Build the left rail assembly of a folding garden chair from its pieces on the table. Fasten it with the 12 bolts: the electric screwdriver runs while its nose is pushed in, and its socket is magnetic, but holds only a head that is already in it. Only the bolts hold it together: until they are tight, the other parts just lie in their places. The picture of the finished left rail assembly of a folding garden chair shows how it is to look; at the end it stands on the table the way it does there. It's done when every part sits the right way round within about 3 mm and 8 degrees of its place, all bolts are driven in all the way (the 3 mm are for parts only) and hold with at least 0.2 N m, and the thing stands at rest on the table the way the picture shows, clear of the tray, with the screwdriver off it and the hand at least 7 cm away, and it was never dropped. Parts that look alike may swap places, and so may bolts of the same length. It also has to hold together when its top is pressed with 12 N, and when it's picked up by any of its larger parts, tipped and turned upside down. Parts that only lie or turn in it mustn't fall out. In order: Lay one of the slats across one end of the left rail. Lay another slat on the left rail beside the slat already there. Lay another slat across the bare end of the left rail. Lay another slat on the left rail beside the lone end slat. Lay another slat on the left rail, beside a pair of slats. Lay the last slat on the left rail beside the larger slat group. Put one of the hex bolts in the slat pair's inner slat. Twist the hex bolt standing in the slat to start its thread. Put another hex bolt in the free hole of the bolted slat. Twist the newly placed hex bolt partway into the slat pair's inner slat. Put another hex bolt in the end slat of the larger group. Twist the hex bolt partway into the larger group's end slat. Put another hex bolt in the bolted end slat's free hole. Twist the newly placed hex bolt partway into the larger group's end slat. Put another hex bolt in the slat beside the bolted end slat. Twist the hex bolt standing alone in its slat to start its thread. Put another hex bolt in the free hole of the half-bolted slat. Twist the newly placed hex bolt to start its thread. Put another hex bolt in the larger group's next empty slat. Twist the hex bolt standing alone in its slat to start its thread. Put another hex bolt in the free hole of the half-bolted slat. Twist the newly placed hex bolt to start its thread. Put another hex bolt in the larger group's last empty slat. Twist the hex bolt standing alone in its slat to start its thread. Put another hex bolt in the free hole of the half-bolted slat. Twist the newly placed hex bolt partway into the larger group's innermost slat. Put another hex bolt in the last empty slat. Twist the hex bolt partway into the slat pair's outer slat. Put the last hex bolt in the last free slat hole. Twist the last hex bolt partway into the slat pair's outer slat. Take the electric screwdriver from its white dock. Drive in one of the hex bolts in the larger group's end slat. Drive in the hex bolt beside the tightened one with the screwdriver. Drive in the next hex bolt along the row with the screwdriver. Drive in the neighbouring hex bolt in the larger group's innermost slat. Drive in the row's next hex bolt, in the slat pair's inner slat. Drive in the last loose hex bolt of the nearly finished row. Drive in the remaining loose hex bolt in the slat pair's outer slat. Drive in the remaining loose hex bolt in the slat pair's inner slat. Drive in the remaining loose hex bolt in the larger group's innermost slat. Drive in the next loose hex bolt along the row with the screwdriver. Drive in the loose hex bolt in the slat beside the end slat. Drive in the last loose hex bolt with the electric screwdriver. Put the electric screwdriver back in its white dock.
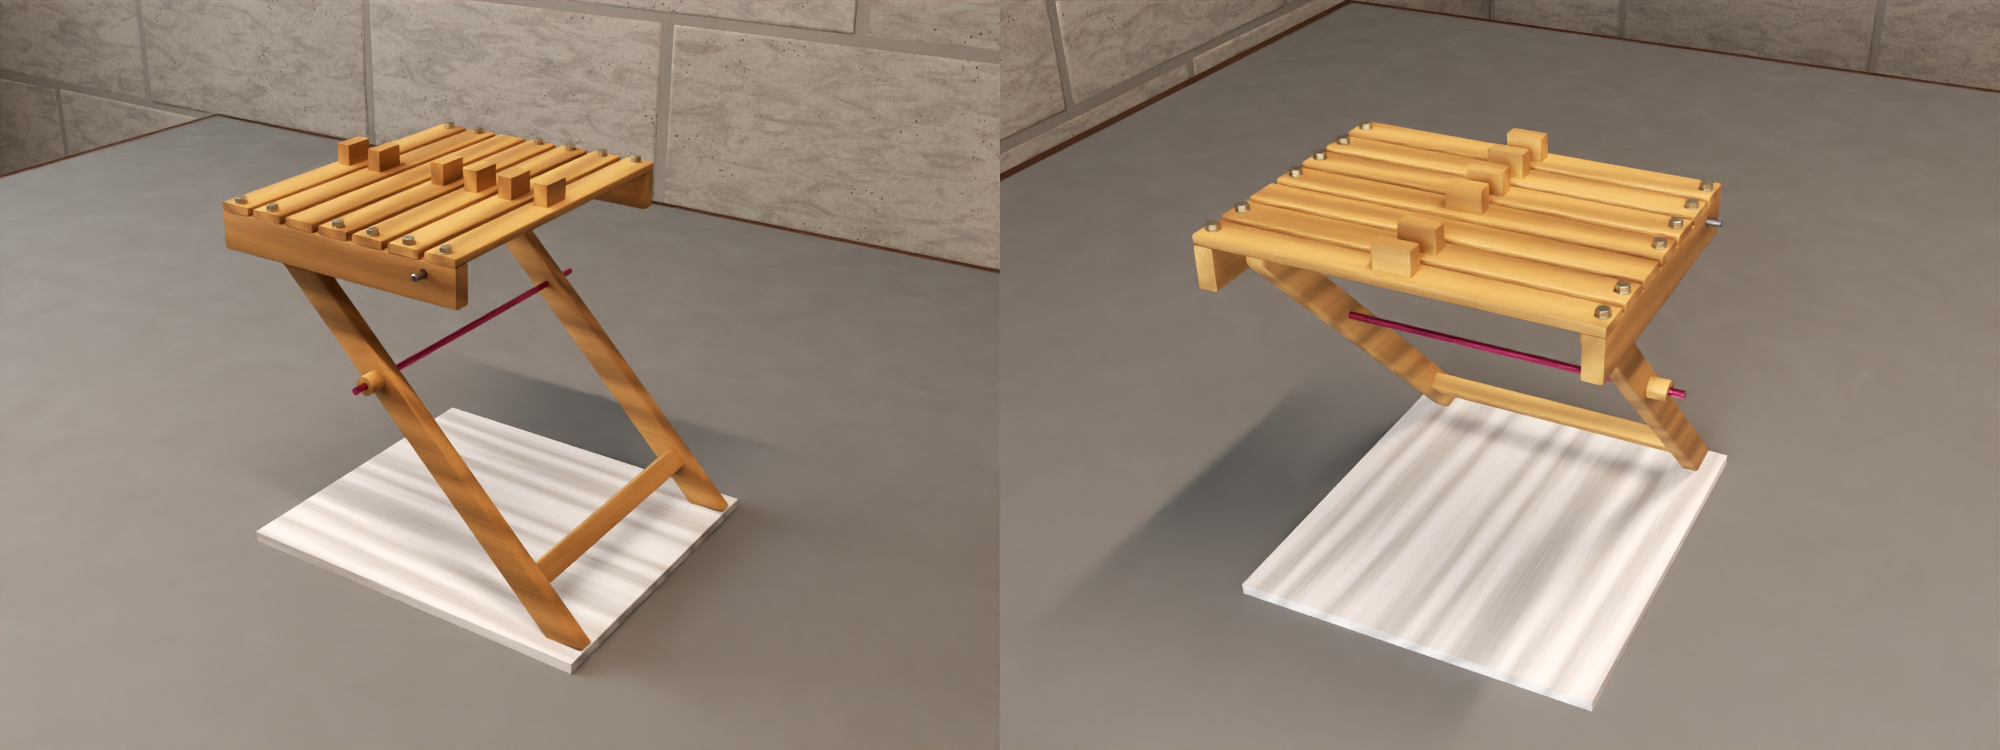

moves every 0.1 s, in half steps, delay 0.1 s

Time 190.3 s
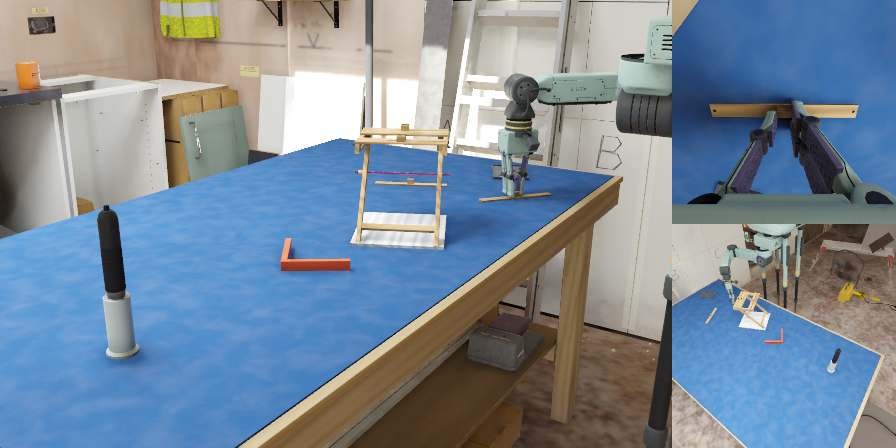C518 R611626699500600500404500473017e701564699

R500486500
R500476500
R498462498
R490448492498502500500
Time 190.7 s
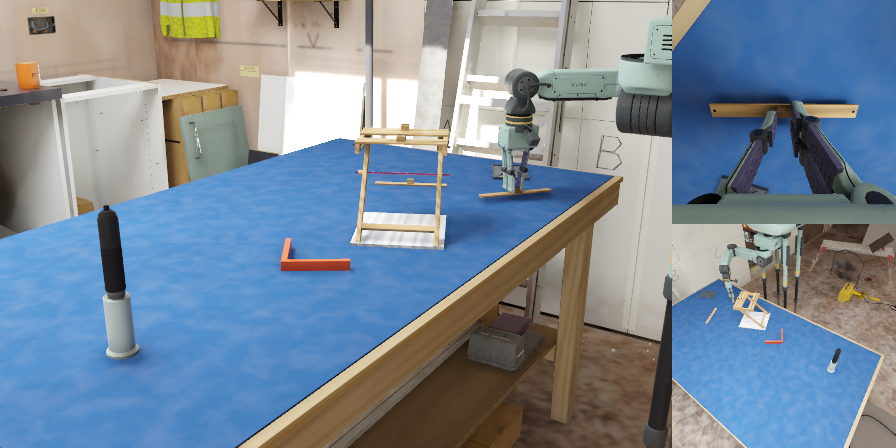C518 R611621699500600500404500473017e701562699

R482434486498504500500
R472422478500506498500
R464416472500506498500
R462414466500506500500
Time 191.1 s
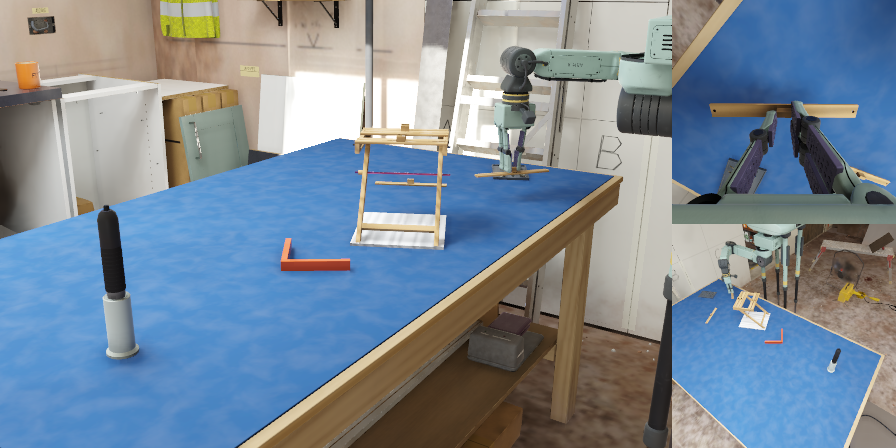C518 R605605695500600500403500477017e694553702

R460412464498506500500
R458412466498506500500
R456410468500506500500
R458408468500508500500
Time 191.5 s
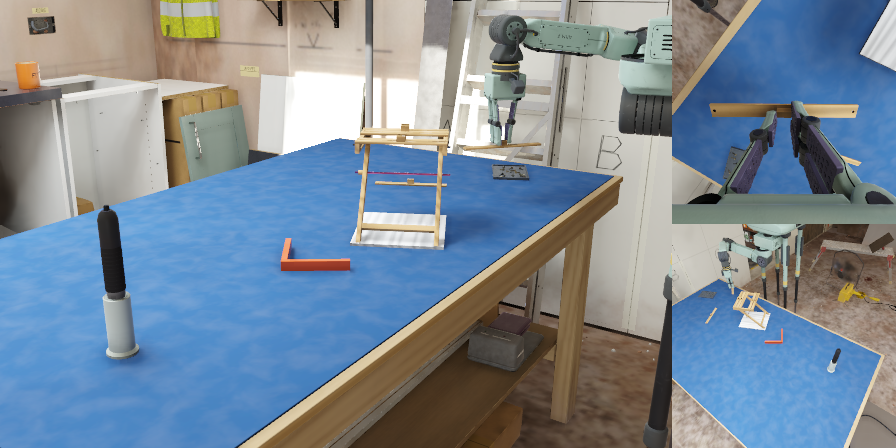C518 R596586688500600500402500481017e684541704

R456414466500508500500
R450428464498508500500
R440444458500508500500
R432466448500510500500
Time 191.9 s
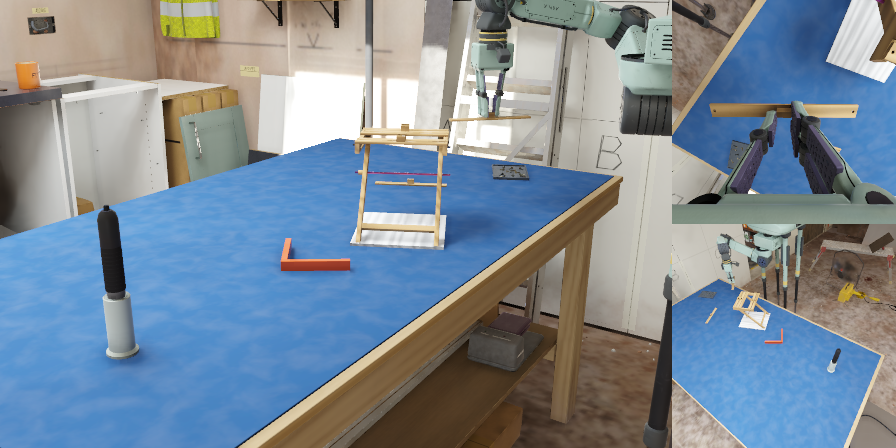C518 R586571680501600500401501487017e670530703

R426484442500512500500
R420494440500514502500e408480492
R418498440500514502500e400502497
R424500440500514502500
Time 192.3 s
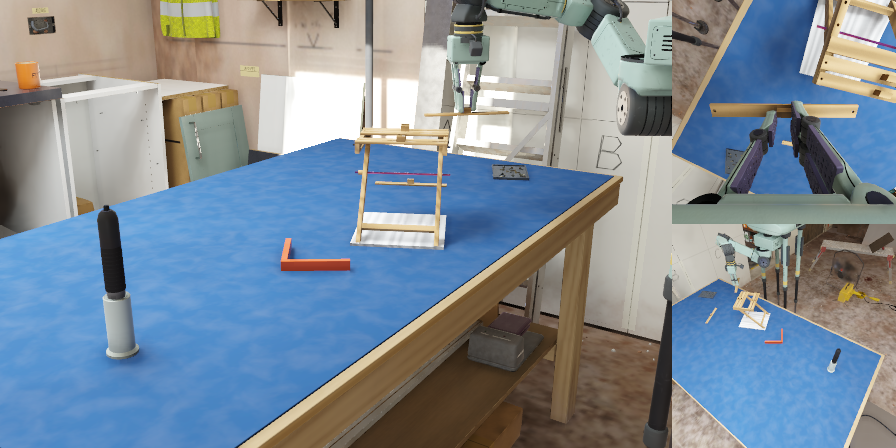C518 R569568668501600500400501497017e650525702

R424500438500514502500
R420502438500514502500e400506483
R416506438500514502500e396518479
R418510440498512502500
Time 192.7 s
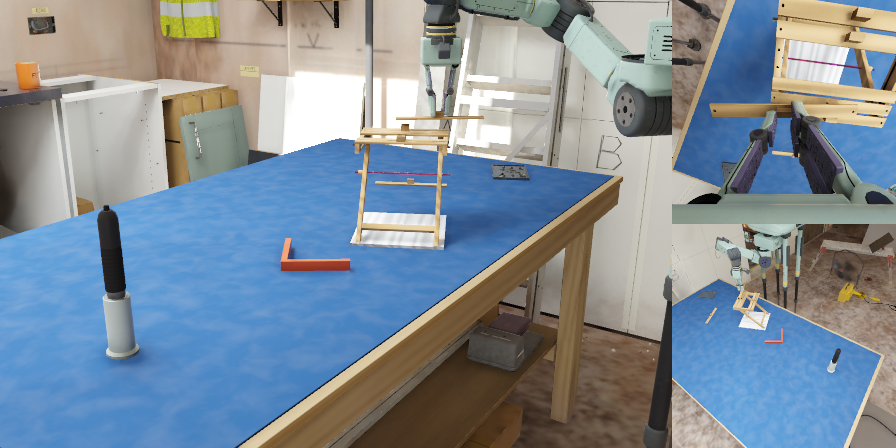C518 R554568656501600500400501506017e634524699

R424506442500512502500
R434502450500510502500
R448502464500508502500
R466502480500506502500
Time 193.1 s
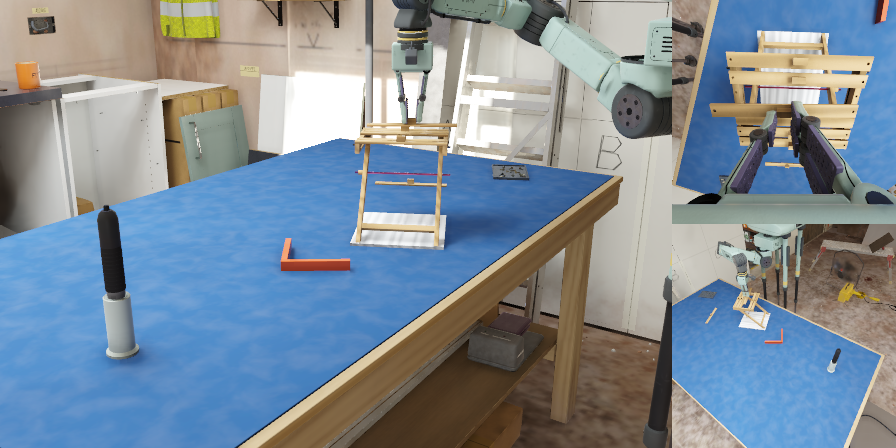C518 R539569645501600500401501514017e616525691

R482502490
hold
hold
hold
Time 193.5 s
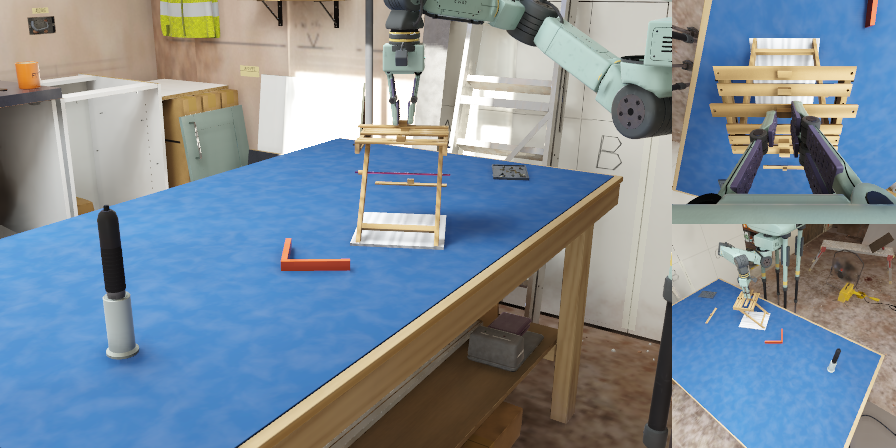C518 R536570643500600500401500516017e612525689

R500500500
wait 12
R500504500
R500510500
R500518498
R498522498
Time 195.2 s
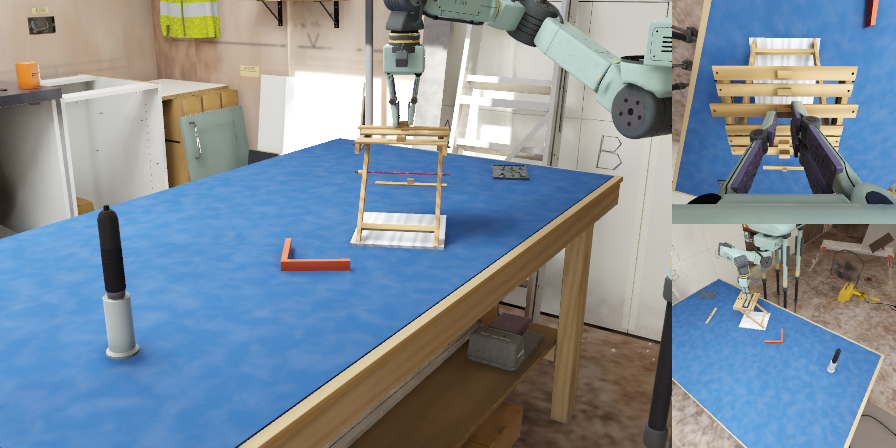C518 R536571643500600500401500516017e612525689

R498522500
R500518500
R500512500
hold
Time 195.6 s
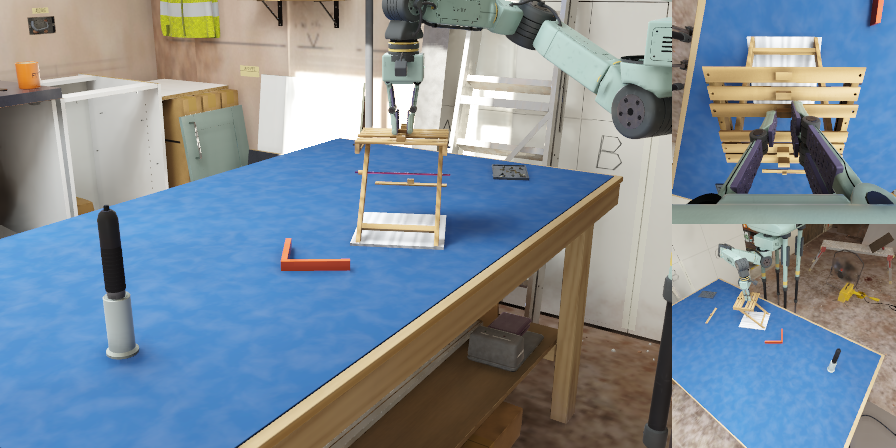C518 R535576643500600500401500516017e611527690

R500502500
R500502500
R500504500
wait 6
Re496512504
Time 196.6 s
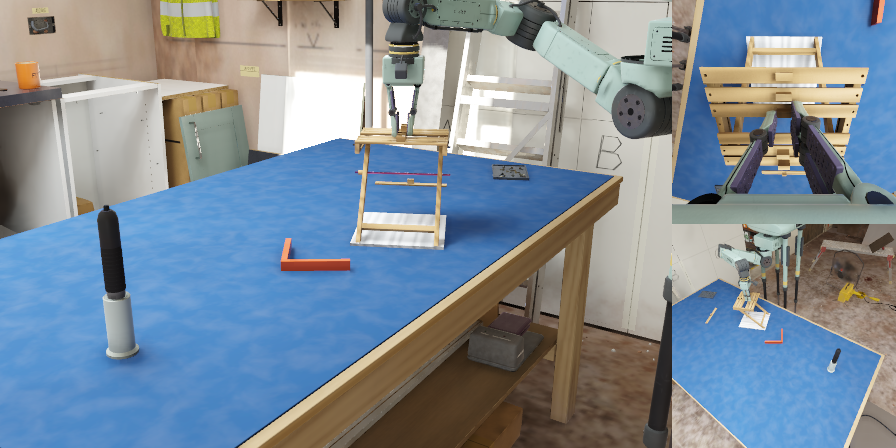C518 R535576643500600500401500516017e611527690

hold
hold
hold
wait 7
R500504500500500500514
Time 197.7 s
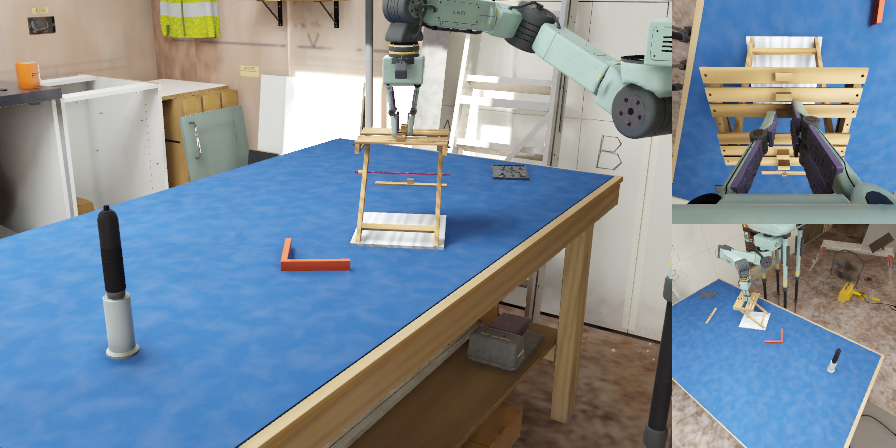C518 R535576643500600500401500516017e611529690

R500504500500500500509
hold
hold
hold
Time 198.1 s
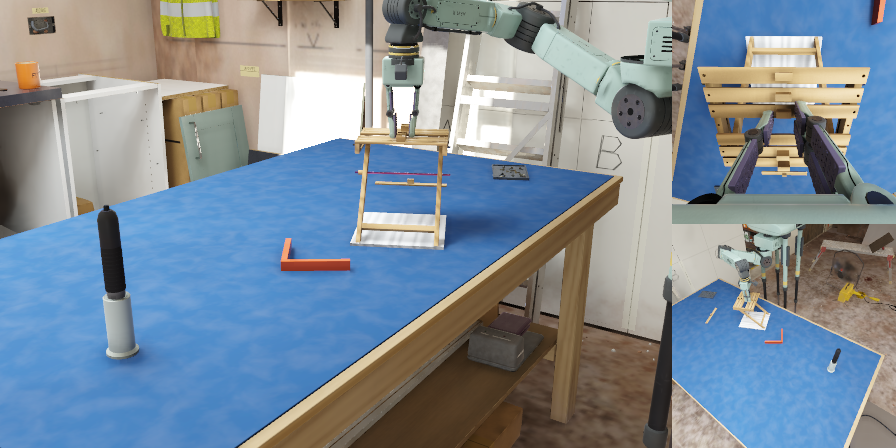C518 R535577643500600500401500516027e611529690

R500496500
R500494500
R500488500
R500484500
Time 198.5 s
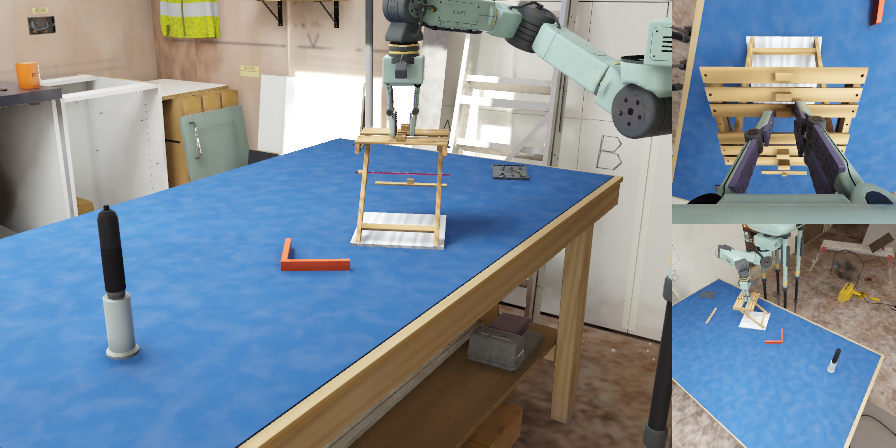C518 R535575643500600500401500516027e611528690

R500480500
R500480500
R500484500
R500490500
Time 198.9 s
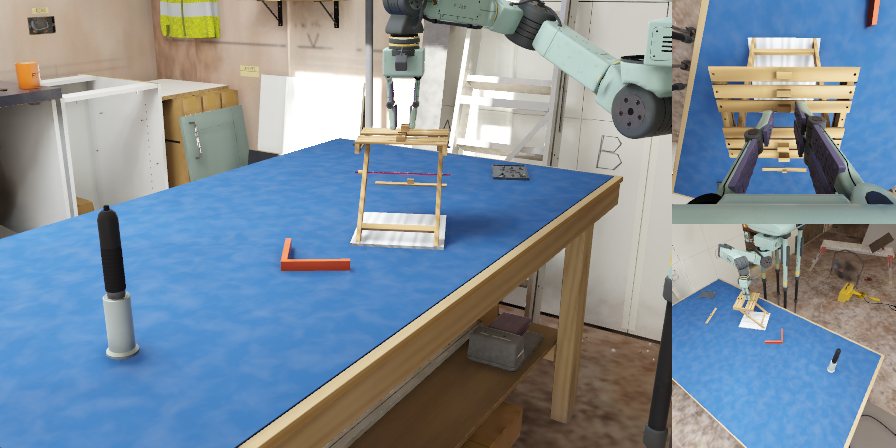C518 R535571643500600500401500516027e611527689

hold
hold
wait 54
R502498508
R504496520500500500506
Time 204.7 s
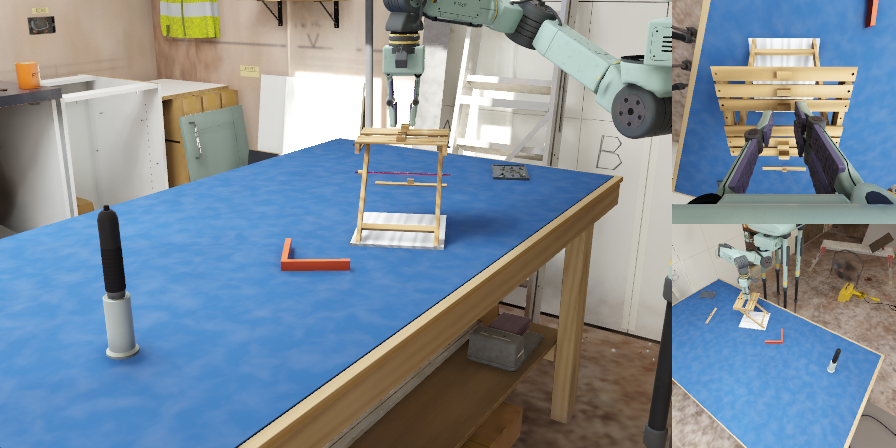C518 R536571643500600500401500516027e611526689

R506496542
R510498564
R512502588
R515502602
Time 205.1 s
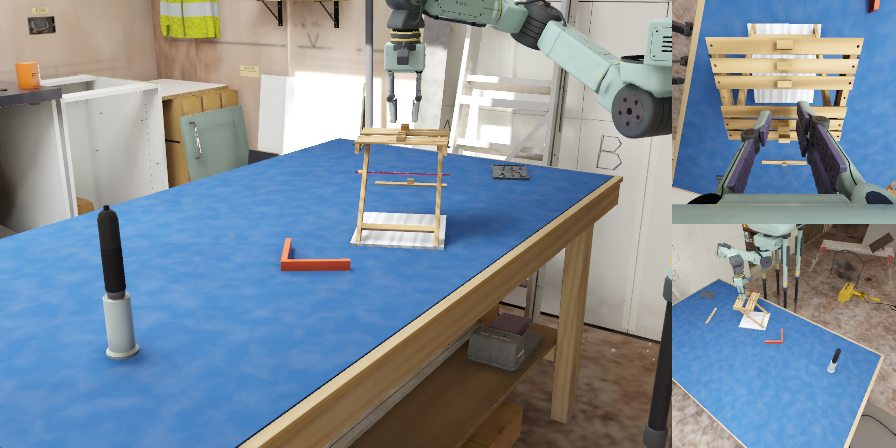C518 R537570653500600500401500516033e615527692

R517504608500502498500
R515508604
R513522600
R512536590
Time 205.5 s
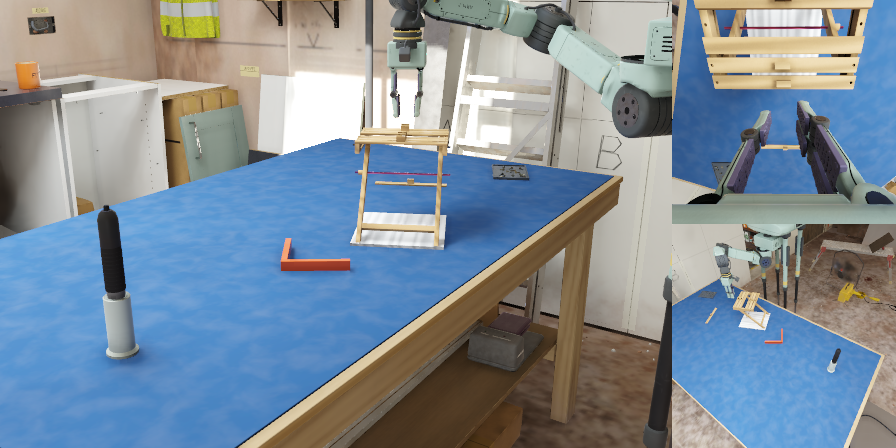C518 R541572678501600499401501517033e626532699

R514550584
R516560578
R514566580
R512570584
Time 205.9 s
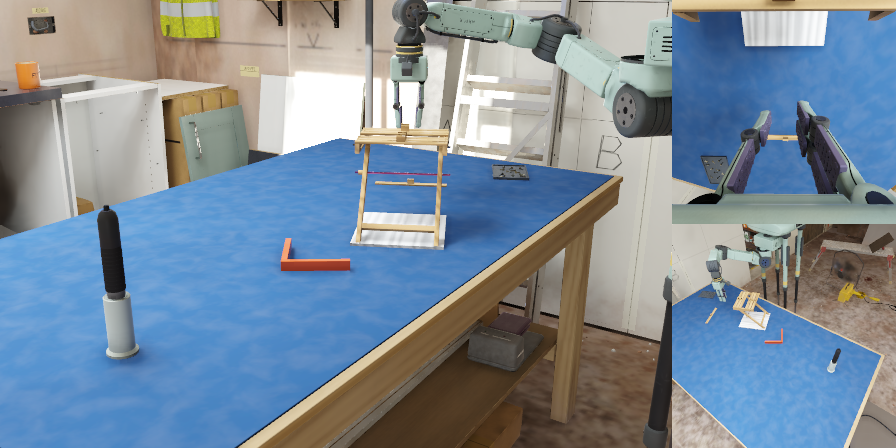C518 R544584695501600499401501517033e632539704

R510572584
R512572582
R512570578502502502500
R514572576
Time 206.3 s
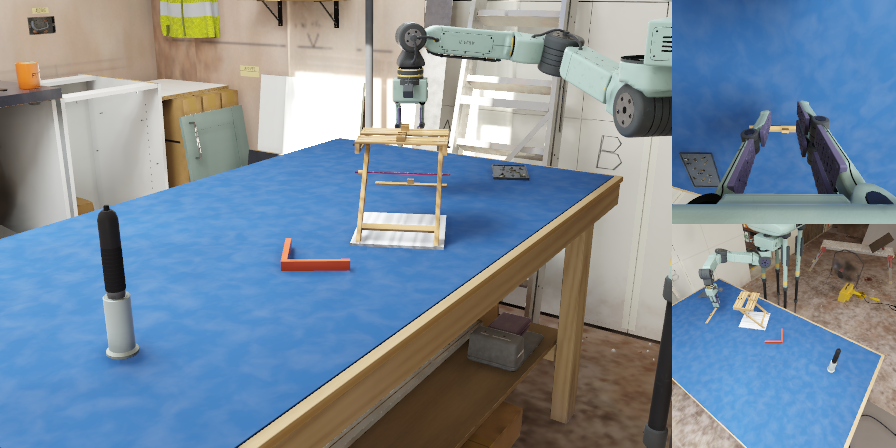C518 R546600712501600499401501517033e636547707

R514572576
R512570574
R510562570
R508550558
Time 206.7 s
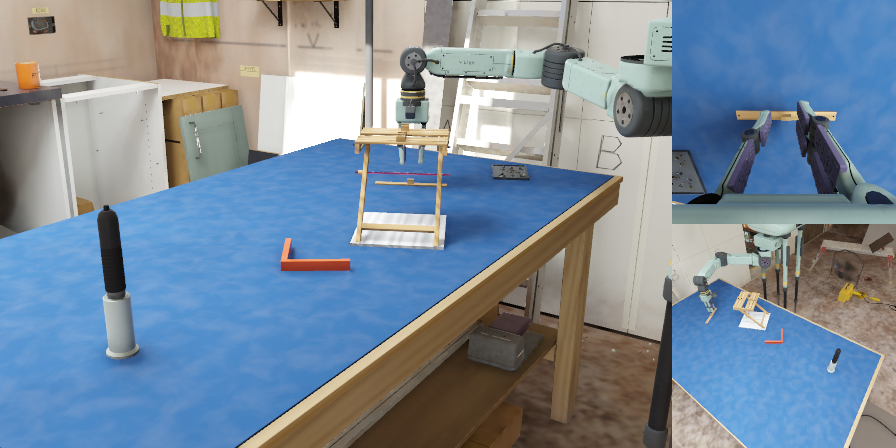C518 R549614728500600499402500518033e637555708

R508536542
R506522524
R504508512
R502502504
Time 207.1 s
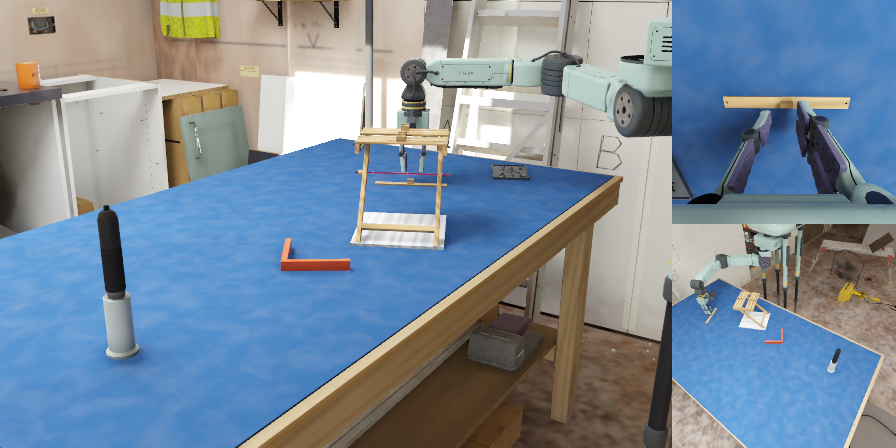C518 R550620734500600500402500518033e637558709

hold
hold
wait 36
R498502500
R496504500
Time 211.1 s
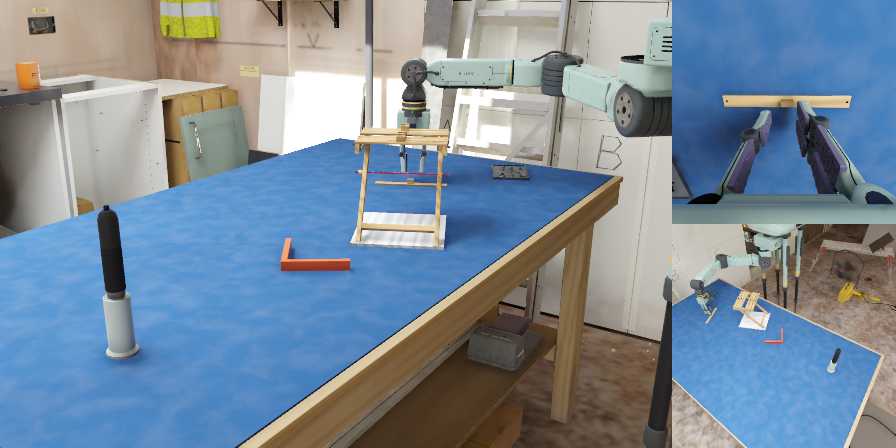C518 R550620734500600500402500518033e637558709

R496510498
R498514496
R498516496
R498518498
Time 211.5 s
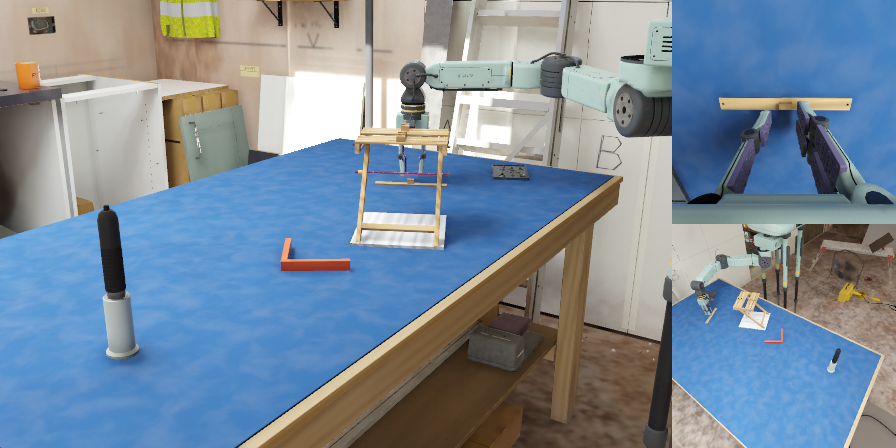C518 R550622734500600500402500518033e637559709

R496518498500502500500
R496516500
R498512500
R500508500
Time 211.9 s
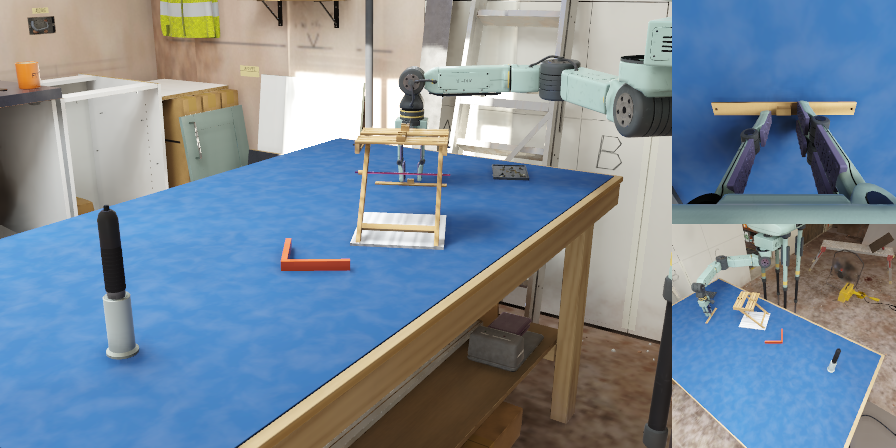C518 R549626733500600500402500519033e636561709

hold
R500502500
R500502500500500500479
hold
hold
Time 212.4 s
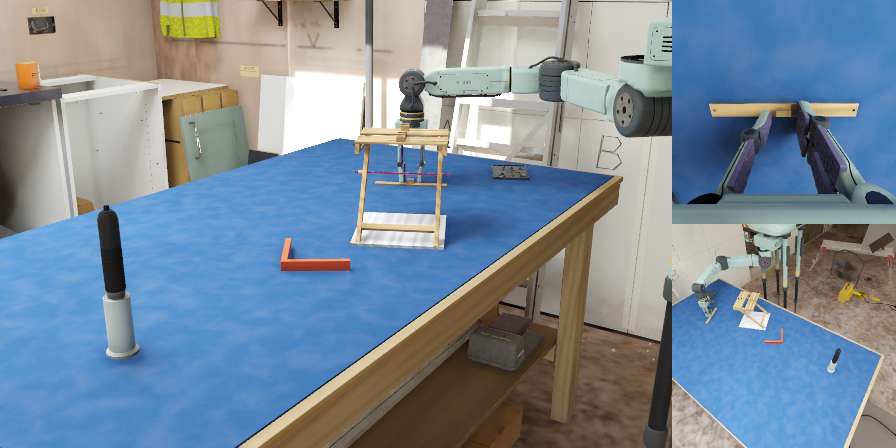C518 R549626733500600500402500519031e636562709

hold
hold
hold
R500500500500500500493
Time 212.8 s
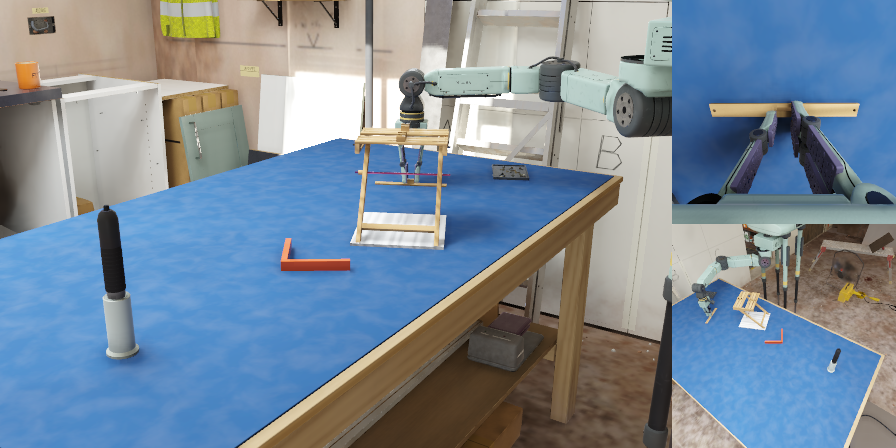C518 R549626733500600500402500519018e636562709

R500500500500500500504
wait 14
R500496498
R500492498
R500482498
R500472500
R500458492
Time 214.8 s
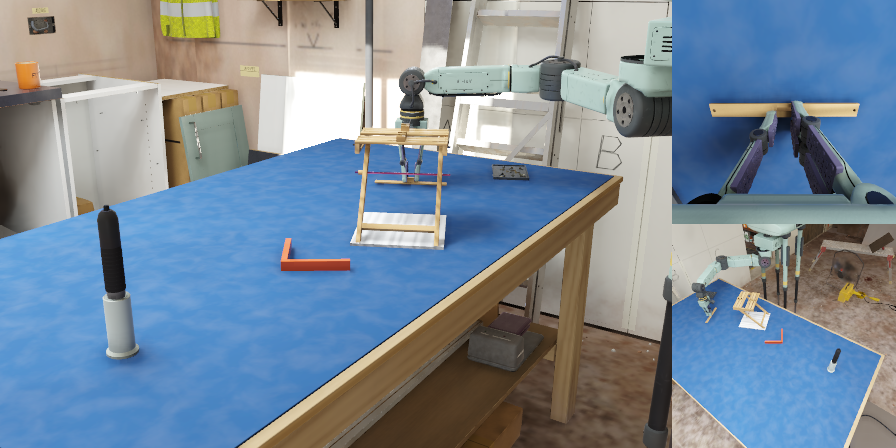C518 R549624733500600500402500519017e636560709

R500446482
R498434466
R496426452
R492422444498498498500
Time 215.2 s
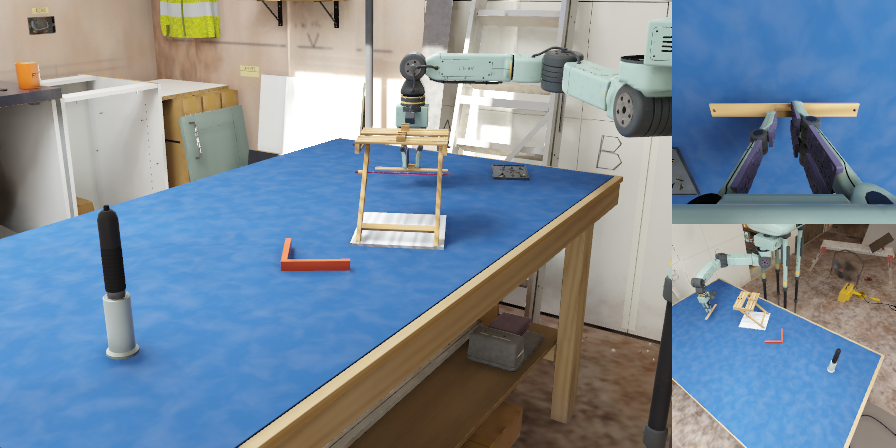C518 R549614729500600500402500519017e637555708

R490418442
R490418440
R492416438
R490414438
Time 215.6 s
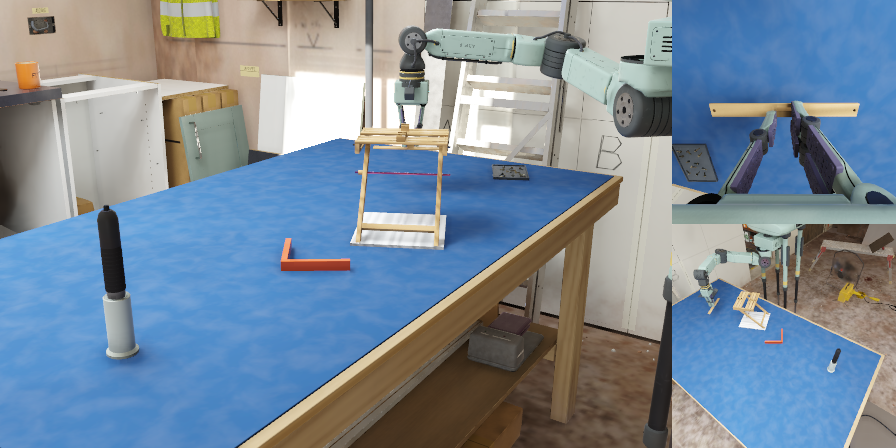C518 R547596717501600500402501518017e636546707

R488416438
R488418438
R490424436
R490440430
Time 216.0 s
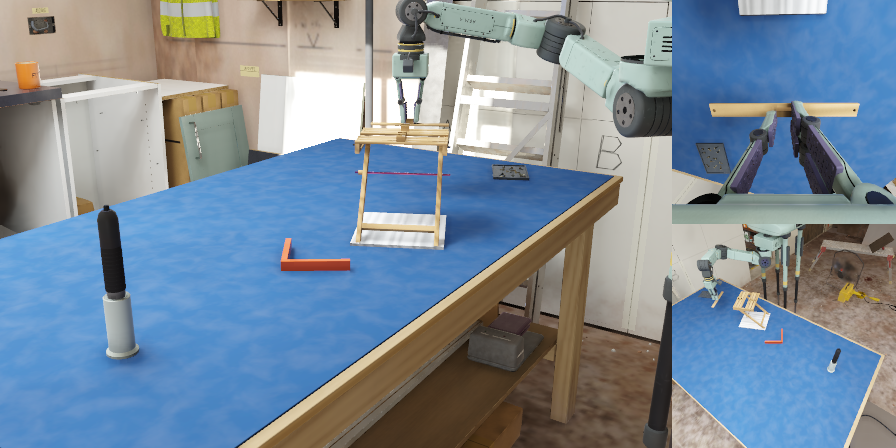C518 R545577702501600500402501518017e632534702

R488458422
R488478414500498500500
R488490408
R483496400
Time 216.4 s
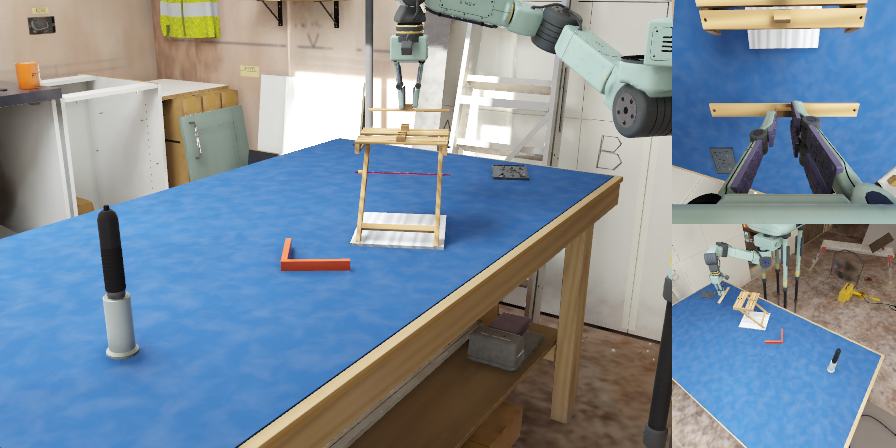C518 R542569685501600500401501517017e628530699

R479498396
R481500396
R483500396
R486500410498498500500
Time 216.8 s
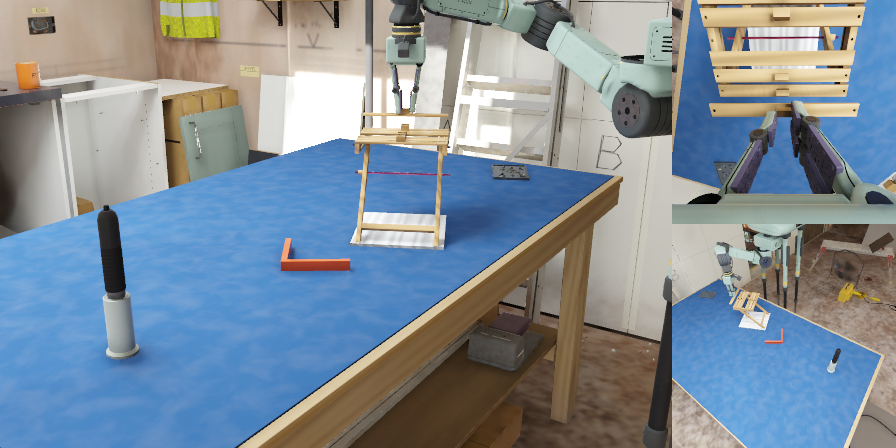C518 R539568667501600500401501517017e621528696

R488500426
R492502448
R496504466
R500504486
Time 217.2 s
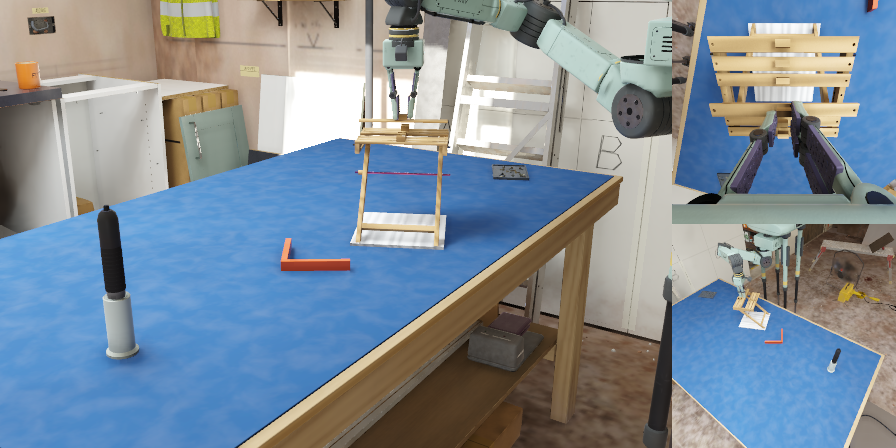C518 R536568650501600500401501516017e614526691

R500502496
R500500500
hold
hold
hold
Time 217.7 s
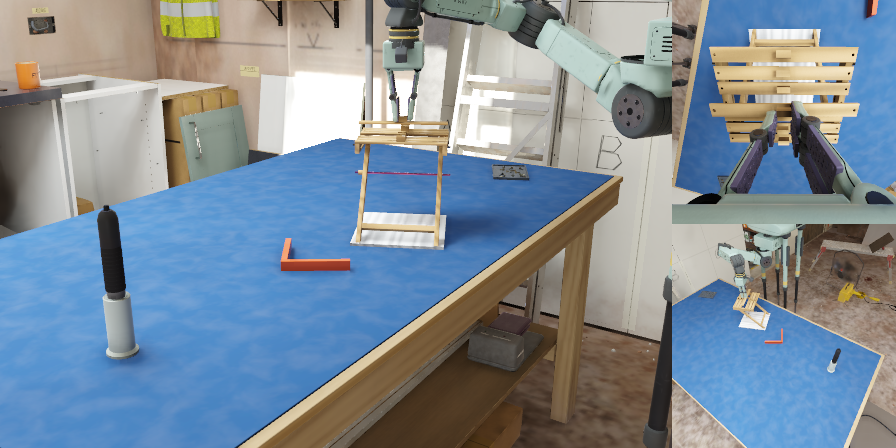C518 R536569649501600500401501516017e614526691

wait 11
R500504500
R500512500
R502518500500502502500
R502522500
R502522500
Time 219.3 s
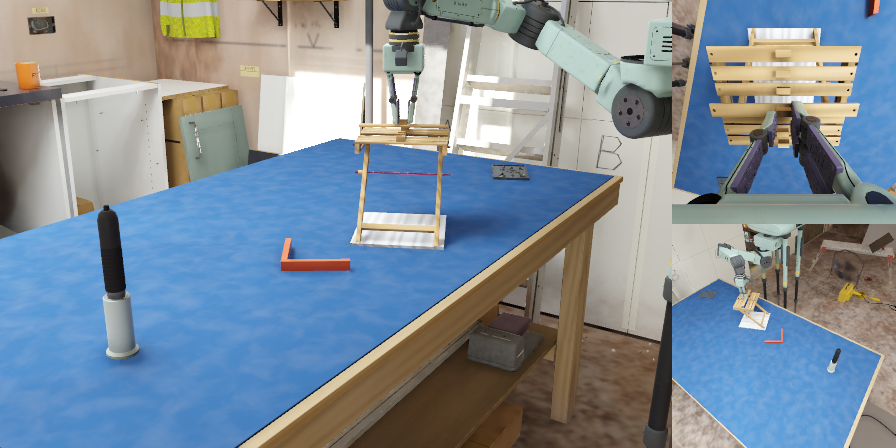C518 R536571648500600500401500517017e614527691

R502520500
R502514500
R500508500
R500506500
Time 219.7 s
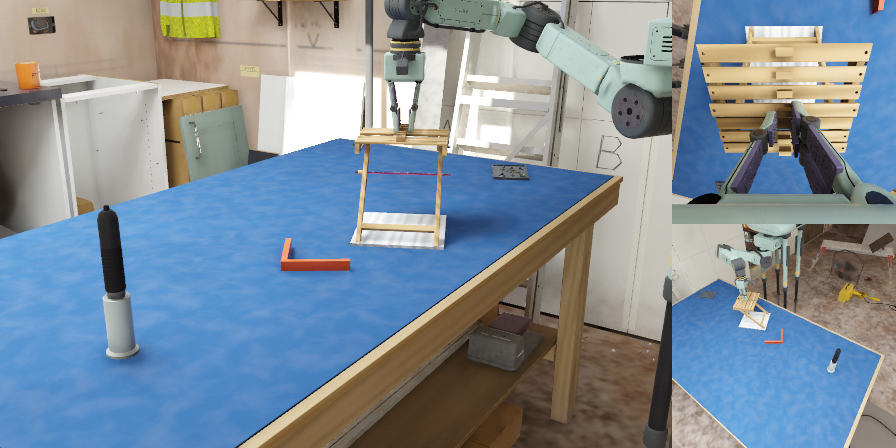C518 R537575648500600500401500517017e614529693

hold
R500502500
R500502500
hold
